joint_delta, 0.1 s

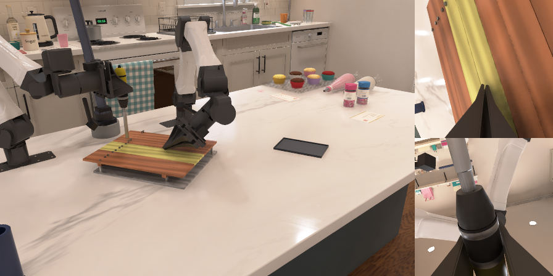R joints 37 -24 152 -40 32 2, 217 1 964, -9 100 2, -100 -9 0, 31. L joints 20 30 97 45 38 9, 353 44 814, -20 -76 -61, 16 59 -79, 2. Camera 1176 -420 1209, -75 55 -37, 60 80 -3

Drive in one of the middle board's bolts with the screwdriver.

R500508505483499506490
